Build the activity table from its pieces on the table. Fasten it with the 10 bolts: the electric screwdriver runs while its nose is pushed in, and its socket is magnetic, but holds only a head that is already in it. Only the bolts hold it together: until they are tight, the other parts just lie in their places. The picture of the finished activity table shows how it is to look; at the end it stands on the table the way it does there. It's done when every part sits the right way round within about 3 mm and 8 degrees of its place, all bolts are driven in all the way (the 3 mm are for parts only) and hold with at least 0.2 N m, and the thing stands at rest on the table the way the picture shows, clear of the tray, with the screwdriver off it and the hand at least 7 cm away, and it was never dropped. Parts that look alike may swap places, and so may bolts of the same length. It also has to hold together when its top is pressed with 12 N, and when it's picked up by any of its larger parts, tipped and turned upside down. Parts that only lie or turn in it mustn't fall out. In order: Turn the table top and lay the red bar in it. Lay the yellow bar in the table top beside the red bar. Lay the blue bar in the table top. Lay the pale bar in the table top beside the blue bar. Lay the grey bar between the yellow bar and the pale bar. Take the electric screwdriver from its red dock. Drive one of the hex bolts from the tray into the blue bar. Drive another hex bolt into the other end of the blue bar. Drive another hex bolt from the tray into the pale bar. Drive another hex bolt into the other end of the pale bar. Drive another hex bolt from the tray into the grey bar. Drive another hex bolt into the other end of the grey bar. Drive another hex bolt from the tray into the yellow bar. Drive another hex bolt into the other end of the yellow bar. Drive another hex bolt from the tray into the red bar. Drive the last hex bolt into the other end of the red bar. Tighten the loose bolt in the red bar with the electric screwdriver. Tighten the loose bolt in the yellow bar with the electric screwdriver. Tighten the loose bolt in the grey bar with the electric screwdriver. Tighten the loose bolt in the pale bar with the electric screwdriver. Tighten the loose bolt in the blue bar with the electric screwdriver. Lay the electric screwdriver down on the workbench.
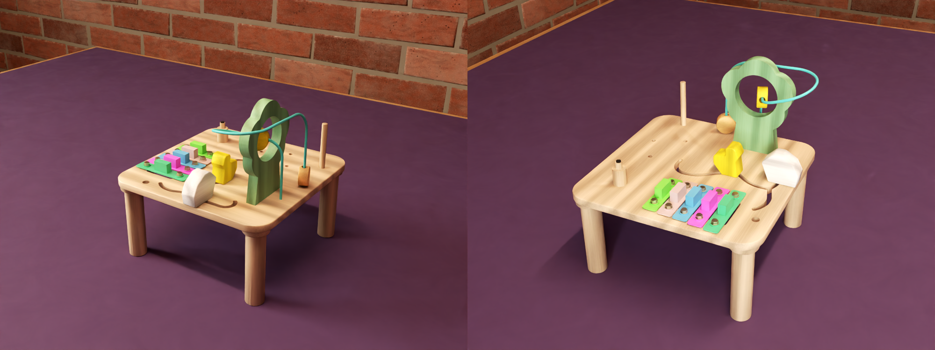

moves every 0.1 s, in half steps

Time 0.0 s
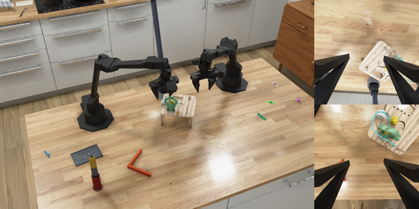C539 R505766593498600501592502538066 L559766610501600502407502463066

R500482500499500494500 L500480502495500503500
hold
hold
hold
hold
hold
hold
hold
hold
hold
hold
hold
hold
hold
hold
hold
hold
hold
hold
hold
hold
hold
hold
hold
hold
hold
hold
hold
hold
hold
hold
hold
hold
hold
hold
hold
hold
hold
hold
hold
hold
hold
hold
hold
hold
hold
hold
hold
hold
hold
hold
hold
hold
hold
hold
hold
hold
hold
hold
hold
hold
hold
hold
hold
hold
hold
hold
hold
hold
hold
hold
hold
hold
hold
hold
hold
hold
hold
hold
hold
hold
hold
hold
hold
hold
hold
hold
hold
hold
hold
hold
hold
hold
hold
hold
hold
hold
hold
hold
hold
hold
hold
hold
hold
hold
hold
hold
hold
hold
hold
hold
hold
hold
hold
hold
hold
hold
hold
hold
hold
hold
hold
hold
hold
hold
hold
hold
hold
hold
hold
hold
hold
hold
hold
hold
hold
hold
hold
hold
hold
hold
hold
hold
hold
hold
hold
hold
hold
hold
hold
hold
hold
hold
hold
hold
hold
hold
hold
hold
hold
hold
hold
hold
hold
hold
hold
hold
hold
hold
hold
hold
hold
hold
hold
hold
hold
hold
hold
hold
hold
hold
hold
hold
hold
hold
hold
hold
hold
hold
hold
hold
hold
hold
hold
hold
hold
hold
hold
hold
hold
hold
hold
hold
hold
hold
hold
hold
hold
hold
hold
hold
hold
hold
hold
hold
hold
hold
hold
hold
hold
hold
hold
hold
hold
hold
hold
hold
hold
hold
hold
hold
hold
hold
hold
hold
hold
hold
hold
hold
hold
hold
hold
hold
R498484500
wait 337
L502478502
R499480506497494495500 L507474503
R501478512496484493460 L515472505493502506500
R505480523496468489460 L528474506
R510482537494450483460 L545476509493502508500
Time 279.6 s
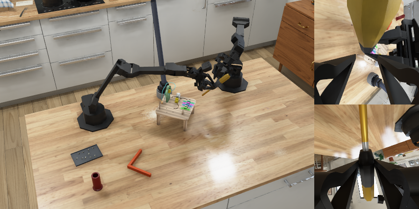C539 R577772627583555508503481598028 L579767633446576464420441494042

hold
hold
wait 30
L500482490
L501484484
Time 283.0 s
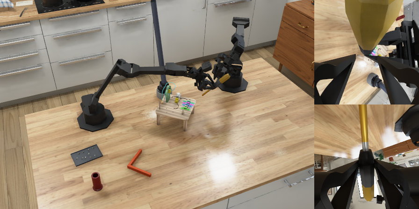C539 R577772627583554508503481598028 L579767632446576464420441494042

L501484475
L501486465
L502486459
L502488459
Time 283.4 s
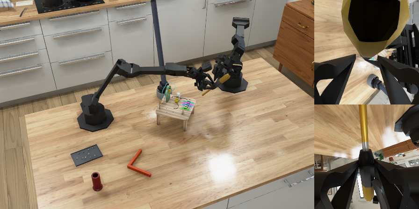C539 R577772627584554508503481598028 L579768629446576464420441494042

L500486461
L499486467
L501484473
hold
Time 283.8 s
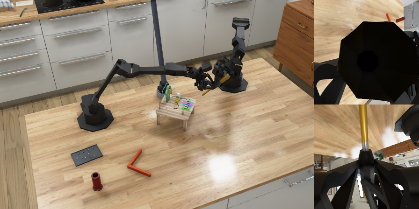C539 R577772627584554508503481598028 L579769625446576464420441494042

hold
hold
L500480492494500501460
L500480492494500501460
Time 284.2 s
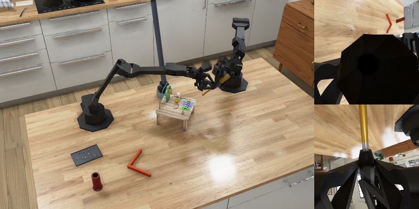C539 R577772627584554508503481598028 L579769625446576464420441494036

L500480492494500501464
hold
hold
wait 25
R503450504502500489514
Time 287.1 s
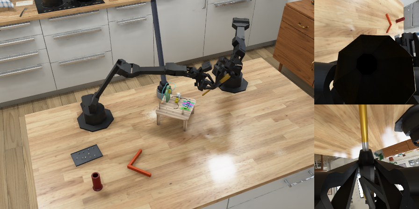C539 R577772627584554508503481598028 L579768624446576464420441494027

hold
hold
R503452504500500490500
R500452502
R494446499 L503480495493500504500
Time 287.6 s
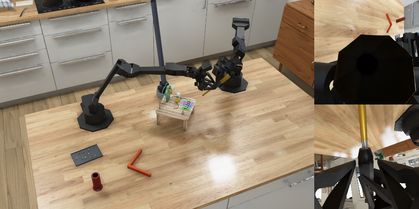C539 R578772627584554508502481598042 L579769624447577464419441494027

R483440497 L506478499
R471430496 L513484501491498504500
R458420495 L519490504493498504500
R457416491 L524490507492500502500
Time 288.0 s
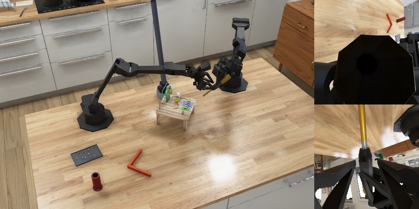C539 R575770627583554509502481598042 L581770625446576464419441495027

R463424487500504490500 L526486507491502498500
R461440482498506492500 L531474510492508489500
R458454476497508495500 L536460515489516478500
R442466469496512499500 L549450527490526463500
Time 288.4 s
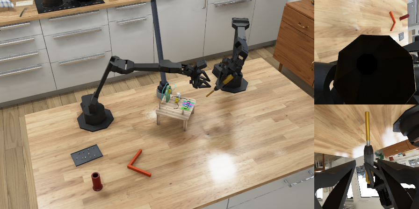C539 R570768626583555507504482598042 L585772627449579467416446498027

R427476462496518503500 L560440534489534449500
R404486453495522507500 L577440543492534440500
R388494446494524511467 L586440547494532434500
R375500441493526514500 L583444546495526436500
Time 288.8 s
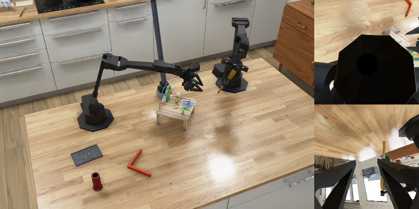C539 R557772620579562498515484598040 L596767633470592474405473514027

R370504435493526516500 L574448542496520442500
R368510436493528516500 L556454531495514456500
R368514438495528515500 L537460521494508471500
R368516436497528517500 L521466510492504483500
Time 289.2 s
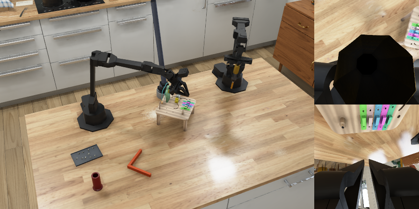C539 R537778611569570485531489594007 L606764639494598479403499523027

R368518436497526517500
R366518434500526518500 L502472500491502498500
R366520434502526518500
R367524440504526518500
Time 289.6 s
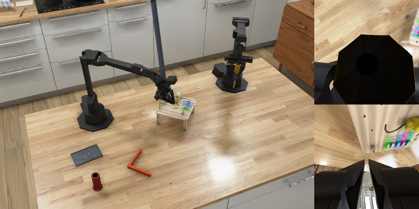C539 R517785602557579476545494589007 L608763640498598479403503523027

R370526444506528517500
R370528444506526517500
R370528444506526517500
R367528442508526517500
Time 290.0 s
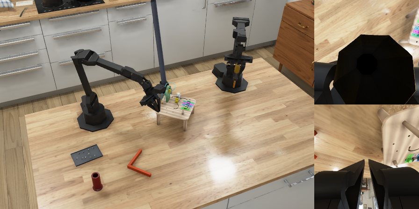C539 R496791593543586472557498582007 L608763640498598479403503523027

R367528442508526517500
R370528444510526516500
R370528446512526516500
R372530447513524514500
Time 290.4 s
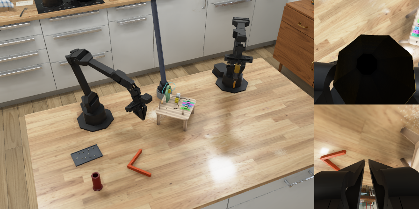C539 R476797584529591471568501573007 L608763640498598479403503523027

R372530447513526514500
R372532447515526513500
R371534450515526513500
R371536452517526513500
